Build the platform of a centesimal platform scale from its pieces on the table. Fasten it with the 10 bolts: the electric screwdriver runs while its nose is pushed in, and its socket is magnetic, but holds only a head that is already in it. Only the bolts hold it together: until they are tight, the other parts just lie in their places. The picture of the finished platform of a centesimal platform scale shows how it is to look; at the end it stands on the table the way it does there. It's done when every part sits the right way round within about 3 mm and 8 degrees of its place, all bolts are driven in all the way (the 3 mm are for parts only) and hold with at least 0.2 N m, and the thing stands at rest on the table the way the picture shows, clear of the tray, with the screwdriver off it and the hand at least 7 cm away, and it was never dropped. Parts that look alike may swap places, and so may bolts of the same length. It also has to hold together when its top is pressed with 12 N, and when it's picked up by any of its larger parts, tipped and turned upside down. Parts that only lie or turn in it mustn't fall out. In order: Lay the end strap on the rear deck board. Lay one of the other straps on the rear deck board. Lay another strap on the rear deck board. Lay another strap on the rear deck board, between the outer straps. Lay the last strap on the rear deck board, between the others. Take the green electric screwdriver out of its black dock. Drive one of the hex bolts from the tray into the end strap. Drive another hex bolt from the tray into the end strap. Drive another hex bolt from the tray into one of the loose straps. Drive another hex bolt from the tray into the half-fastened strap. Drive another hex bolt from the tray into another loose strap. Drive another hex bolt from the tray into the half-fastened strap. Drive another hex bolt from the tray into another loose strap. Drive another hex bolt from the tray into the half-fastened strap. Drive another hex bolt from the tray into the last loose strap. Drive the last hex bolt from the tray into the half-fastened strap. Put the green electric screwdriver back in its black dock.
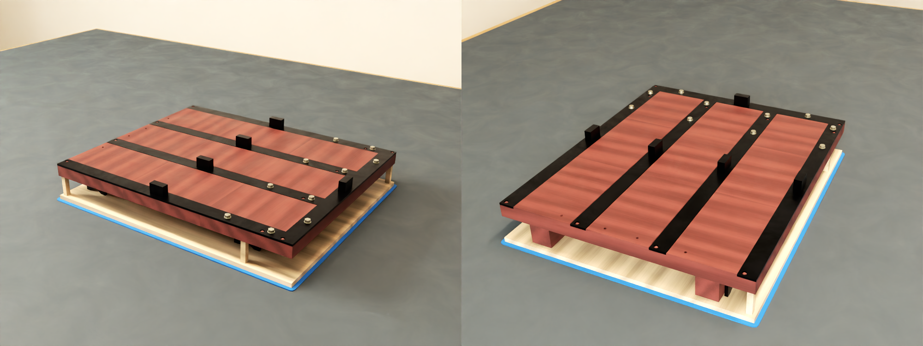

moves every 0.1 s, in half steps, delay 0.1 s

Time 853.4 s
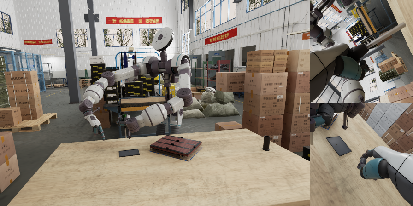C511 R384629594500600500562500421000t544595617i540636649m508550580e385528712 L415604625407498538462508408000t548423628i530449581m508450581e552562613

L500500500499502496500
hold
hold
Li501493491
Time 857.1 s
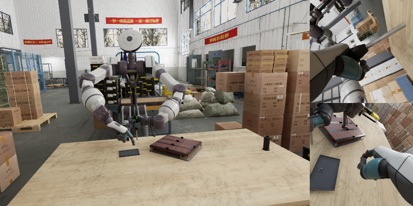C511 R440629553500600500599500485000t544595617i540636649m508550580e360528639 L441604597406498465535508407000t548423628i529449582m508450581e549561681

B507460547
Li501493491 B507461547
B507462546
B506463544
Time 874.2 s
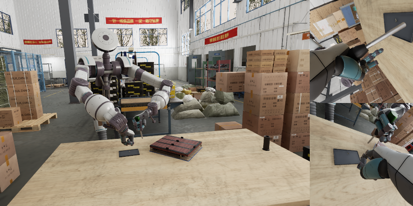C511 R449635548499600500543500590000t544595617i540636649m508550580e364534583 L468607570515526405599491514000t548423628i530449582m508450580e524553727

R470508527500508500500 L512536458529444492500m500492493e484432399
R470512528501508498500e446488489 L513542463532444496500i501493491e472436392
R471514530501510498500 L519542470531442500500e462446394
R471514530502510499500 L523544476532442502500m500492494
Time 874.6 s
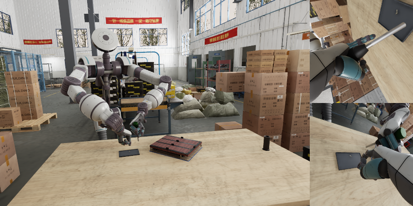C511 R443637554500600500549500587000t544595617i540636649m508550580e352532581 L473616562551541424586482548000t548423628i530449582m508450580e521543708

R471518532502508499500 L523548484532444504500
R471522532502508499500 L524552490533446508500e446488419
R473524530500508500500 L528554497532444510500
R472522528500508500500 L528556505530444513500e447510441
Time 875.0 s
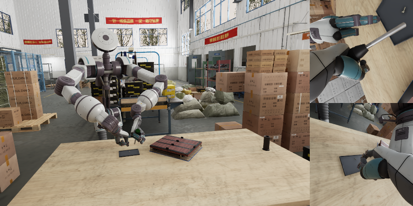C511 R437641561499600501554500584000t544595617i540636649m508550580e342531579 L479628561573556460562471573000t548423628i530449582m508450580e511539691

R474524527502508499500 L525562516527446518500
R476526525502508499500 L524560527526446520500
R482520519500506500500 L523556531522452519500e469526483
R488512516499504498500 L519552532517462516500
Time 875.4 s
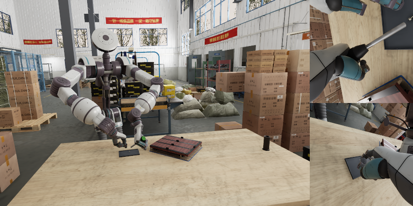C511 R432647566499600501559500581000t544595617i540636649m508550580e335532579 L485641566573568500535462586000t548423628i530449582m508450580e501544681

R492506510 L512540524509476512500
R497504503500502500500 L506528515504488507500
R500500500 L503514505
L500504500501498502500
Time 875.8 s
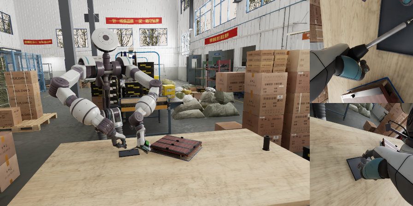C511 R430648567500600500561500580000t544595617i540636649m508550580e332533580 L487649571567573515525459588000t548423628i530449582m508450580e497549680

hold
L500498500499500502500i500493490m501493494
hold
hold
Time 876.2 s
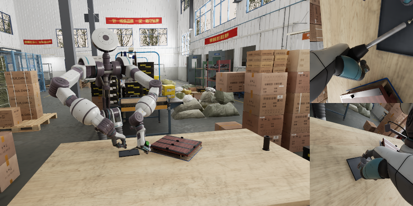C511 R430648567500600501561500580000t544595617i540636649m508550580e332533580 L487650571567573515524459588000t548423628i530449582m508450580e497549680

hold
hold
Lm500493494
Li501494490
hold
hold
hold
hold
hold
hold
Li501494490
hold
hold
Lm500493494
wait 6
Li502494490
hold
hold
hold
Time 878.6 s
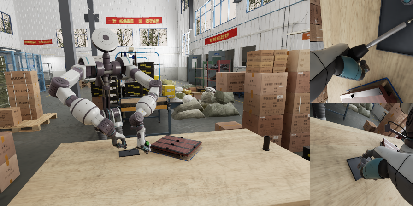C511 R430648567500600501561500580000t544595617i540636649m508550580e332533580 L487650571567573515524459588000t548423628i530449581m508450580e497549681

hold
Li501493490
hold
hold
hold
hold
Li500493490
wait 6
R501500502
R504504507 L498500501i501493490
R509508512 L496500501
R512512515 L495502503
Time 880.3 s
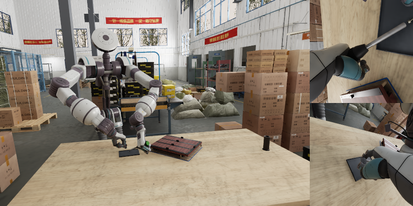C511 R431648568500600501561500580000t544595617i540636649m508550580e332533580 L487650571567573515524459588000t548423628i529449581m508450580e497549681

R512516515 L495502503
R508520514 L496504501
R505522511 L496506501i502493490m500494495
R503520505 L496506501
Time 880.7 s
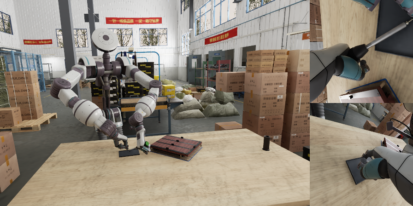C511 R433652571499600501561500580000t544595617i540636649m508550580e335535580 L486651572567573515524459588000t548423628i530449581m508450580e497550681

R502516501 L496506501
R500512500 L496504501
R500508500 L496504501
R500506500 L494502502
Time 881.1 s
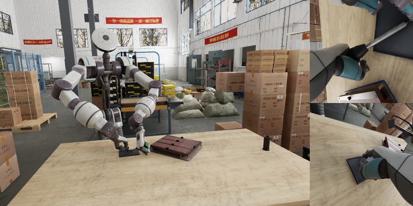C511 R434655572500600501561500580000t544595617i541636649m508550580e336537581 L486652572567573515524459588000t548423628i530449581m508450580e496551681

L495500503
R498502501 Li501493491
Ri499499501 L497498503e502492499
hold
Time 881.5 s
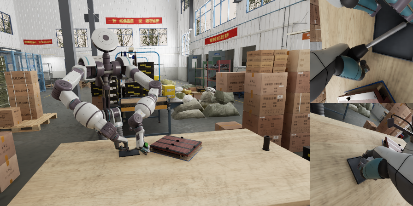C511 R433656572500600501561499580000t544595617i541637649m508550580e336538581 L485653573566573516524459588000t548423628i530449581m508450580e496551681

L494496502
L495500503
L497496503m500494494
R500496500
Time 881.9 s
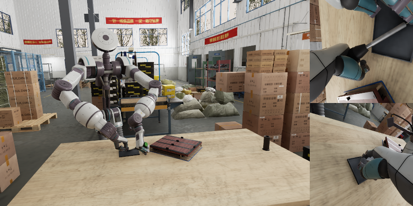C511 R433656572500600502560499580000t544595617i541637650m508550580e336538581 L484652573566573516524459588000t548423628i530449582m507450580e496550681

R498490501 L498492501
R495480497i499498500 L501488498
R492472492i499499500 L503484495i500493490
R490472486 L505484497
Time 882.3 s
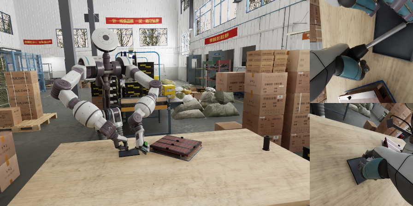C511 R433653571500600501561500580000t544595617i540635650m508550580e335536581 L485651573566573515524459588000t548423628i530449581m507450580e497550681

R490478484i500501500 L506486498
R493482481i501501500 L508488498
R496486485 L505490497
R497494490
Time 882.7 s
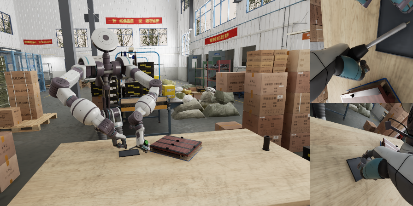C511 R431649568500600500561500580000t544595617i540636650m508550580e332533580 L486648572567573515525459588000t548423628i529449582m507450580e498548681

Li501494490
L500498500
hold
hold
Li501494490
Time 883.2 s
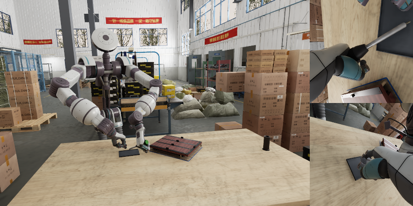C511 R431648567500600501561500580000t544595617i540636650m508550580e332533580 L486648572567573515524459588000t548423628i530449581m507450580e498548681

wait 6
Li502494490m501494495
hold
hold
hold
hold
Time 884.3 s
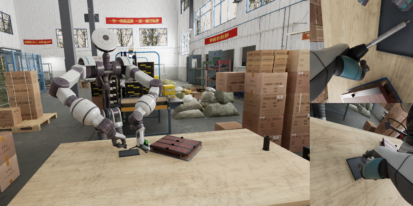C511 R431648567500600501561500580000t544595617i540636650m508550580e332533580 L486648572567573515524459588000t548423628i530449581m508450580e498548681

Li501493490m500494495
L500490500
L500474500498500499500i500493490
L509458496496500493500
R500498500 L527446491493502489500
R503494495 L549442483492502484500m500494495e519464501
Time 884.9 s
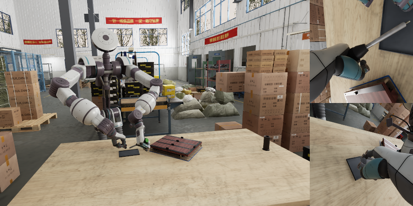C511 R431648567500600501561500580000t544595617i540636650m508550580e332533580 L487643572569571514523460589000t548423628i530449581m508450580e499546681

R505488488 L572442475489502480500
R510482481 L585444468489502480500
R512480476 L591448468489502482500e515472502
R514476474 L591450470489502482500
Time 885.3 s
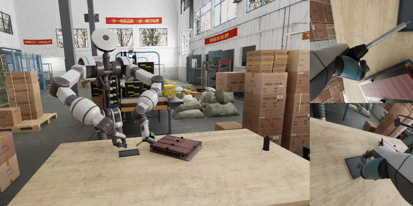C511 R432646565500600501561500580000t544595617i540636650m508550580e333532580 L501631566578562508520464591000t548423628i530449581m508450581e503539682

R513472472 L590454472489502482500m499495494
R513474472 L589462475487502483500e509486504
R515476469 L589464475487502483500
R516480467 L592466474487502483500
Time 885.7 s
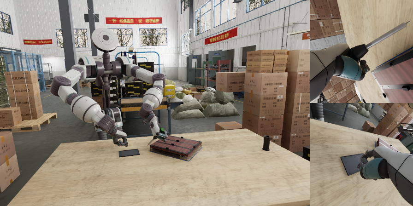C511 R434640559500600501561499580000t544595617i540636650m508550580e336531579 L521621560586551503516469594000t548423628i530449581m507450580e505535682

R518484466 L593468476488502485500
R518484466 L593470476487502483500m501494495e502496499
R518484464 L591470476485502483500
R517488462 L585474476485502483500i502494490
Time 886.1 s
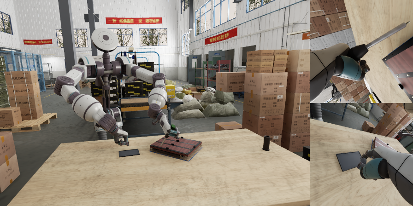C511 R438636552500600501561499580000t544595617i540636650m508550580e342531579 L541614554592540499512475596000t548423628i530449581m507450580e505534682

R520494464 L581478479485502483500
R518496466 L568488484485502483500
R515498471 L548500494485502483500
R509498479 L525510500488504487500
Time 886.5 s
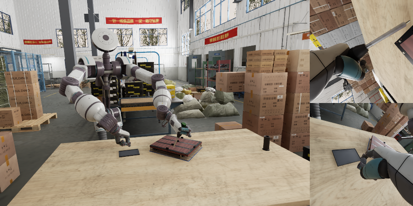C511 R442635544500600501561499580000t544595617i540636650m508550580e350532580 L558608550596528495510484598000t548423628i530449581m508450580e503537680

R506500490 L507514504492502492500e493514498
R501498498 L499514504i501493490
hold
R498500499
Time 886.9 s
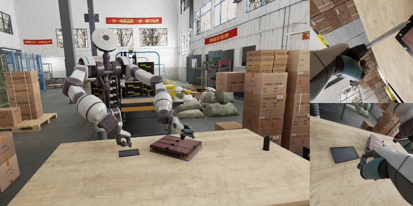C511 R444634541500600501561499580000t544595617i540636650m508550580e354533581 L562611550598520493510489599000t548423628i530449581m508450580e501541680

Li500493490
hold
hold
hold
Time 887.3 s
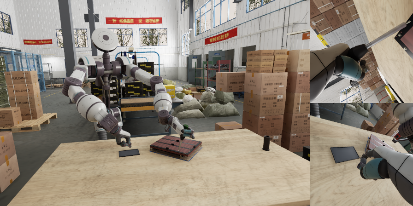C511 R443635541500600501561500580000t544595617i540636650m508550580e354533581 L562611550598520493510489599000t548423628i530449581m508450580e500541680

hold
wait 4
Li501493491
hold
hold
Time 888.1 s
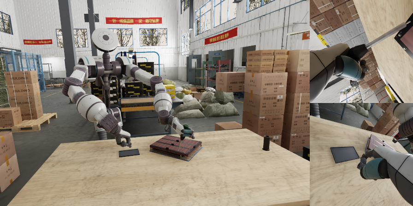C511 R443635541500600501561500580000t544595617i540636650m508550580e354533581 L562611550598520493510489599000t548423628i530449581m508450580e500541680

hold
hold
hold
Li502494490m500495495
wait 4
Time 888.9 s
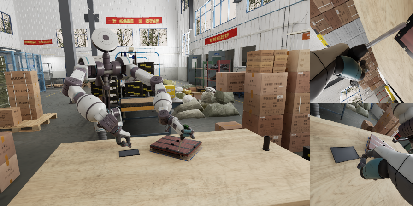C511 R443635541500600501561500580000t544595617i540636650m508550580e354533581 L561611550598520493510489599000t548423628i530449581m508450580e500541680

hold
Li501493490
hold
hold
Li500493490
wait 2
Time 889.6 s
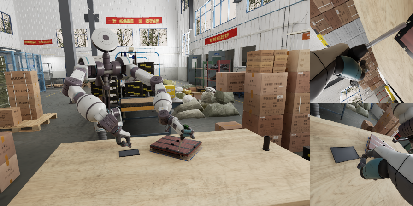C511 R443635541500600501561500580000t544595617i540636650m508550580e354533581 L561611550598520493510489599000t548423628i530449581m508450580e500541680

hold
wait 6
Li501493490
hold
hold
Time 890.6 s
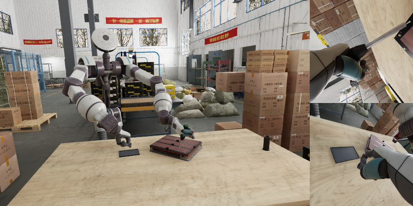C511 R443635541500600501561500580000t544595617i540636650m508550580e354533581 L561611550598520493510489599000t548423628i530449581m508450580e500541680

hold
Lm500494495
L501500502
L501504504i502493491
L499506504
L499506502
L499504502
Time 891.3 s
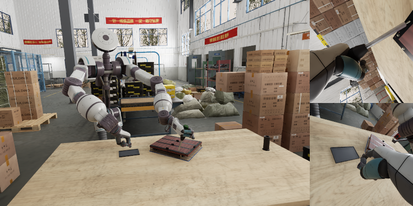C511 R443635541500600501561500580000t544595617i540636650m508550580e354533581 L562612550598520493510489599000t548423628i530449581m508450580e500542680

hold
L500504500
hold
L501502498i501493490
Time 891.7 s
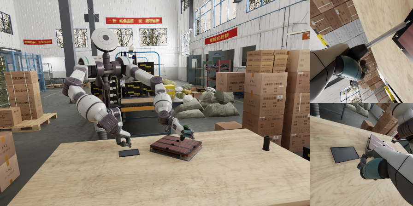C511 R443635541500600501561500580000t544595617i540636650m508550580e354533581 L562613550598521493510489599000t548423628i530449581m508450580e500542680

L503502497
L503502497
L503498497
L497492505497502495500
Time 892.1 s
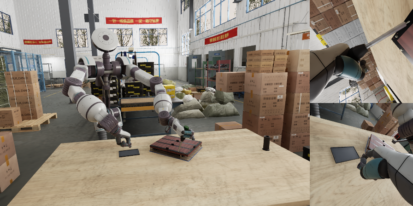C511 R443635541500600501561500580000t544595617i540636650m508550580e354533581 L562614550597521493510489599000t548423628i530449581m508450580e499543679

L488484516489500488500i500493490
L481482522484500486500
L479484522483500484500
L479486522485500483500m500495494
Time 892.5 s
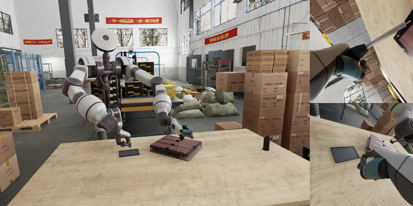C511 R443635541500600501561500580000t544595617i540636650m508550580e354533581 L560611552599515491510495599000t548423628i529449581m507450580e502543682

L477490523485500483500
L477492523485500483500
L479494524485500483500e500512506
L486494518489500488500
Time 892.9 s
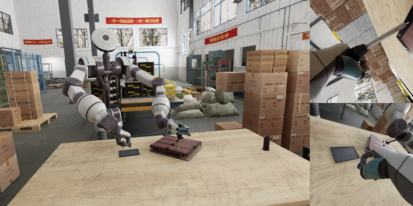C511 R443635541500600501561500580000t544595617i540636650m508550580e354533581 L555608557599502490510505599000t548423628i529449581m507450580e504546686

Li501493490
L499500502
Lm500494495
hold
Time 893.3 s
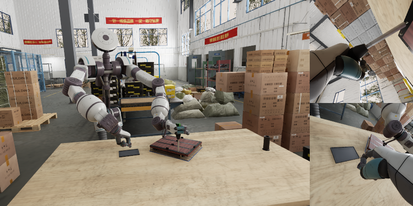C511 R443634541500600501561500580000t544595617i540636650m508550580e354533581 L553607559599496490510510599000t548423628i530449581m507450580e504547687

hold
L501502502i502493490
L501508502
L500514500
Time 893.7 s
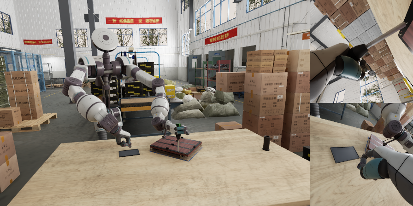C511 R443634541500600501561500580000t544595617i540636650m508550580e354533581 L553607559599496490510510599000t548423628i530449581m507450580e504547686

L500518500502500499500
hold
hold
hold
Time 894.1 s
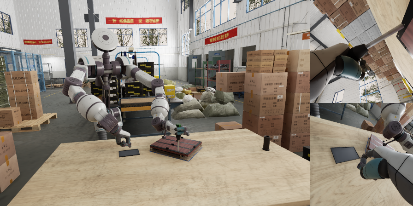C511 R443635541500600501561500580000t544595617i540636650m508550580e355533582 L553609559600497491509510599000t548423628i530449581m507450580e503548686

Li501493490m501494495
L498510501
hold
L498508501
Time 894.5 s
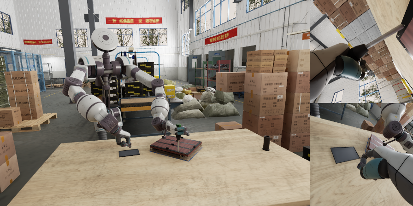C511 R443635542500600501561500580000t544595617i540636650m508550580e355533581 L553609559600498491509510599000t548423628i530449581m508450580e503548686

hold
hold
L498508499
hold
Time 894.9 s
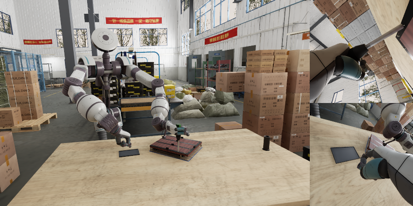C511 R443635541500600501561500580000t544595617i540636650m508550580e354533581 L553609559600498491509510599000t548423628i530449581m508450580e503548686

L498508501
L498510501m500494495
hold
hold
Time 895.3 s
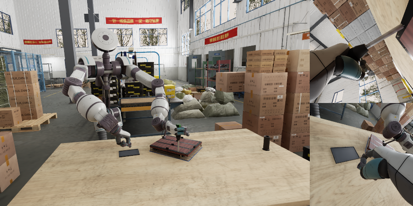C511 R443634541500600501561500580000t544595617i540636650m508550580e354533581 L553609559600498491509510599000t548423628i530449581m508450580e503548686

hold
L498510501
Li501493490
L498512501
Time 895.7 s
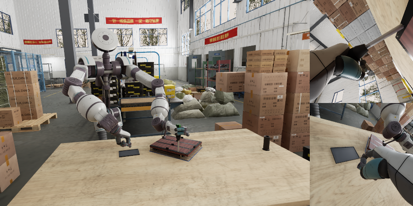C511 R443634541500600501561500580000t544595617i540636650m508550580e354533581 L553609559600498491509510599000t548423628i530449581m508450580e503548686

hold
hold
hold
hold
